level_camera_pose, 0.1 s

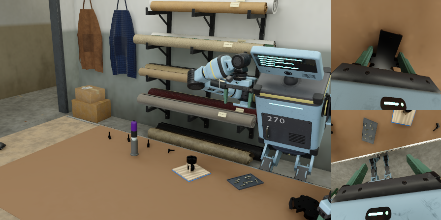R 360 461 1522, 0 100 0, -84 0 54, 110. L 623 793 1035, -8 98 20, -93 0 -36, 70. Base. Camera 822, 0 31 95, 100 -2 0
R590615631500600500416500554110 L656698509492598520407500464070 B500500500

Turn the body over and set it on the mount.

L656700509
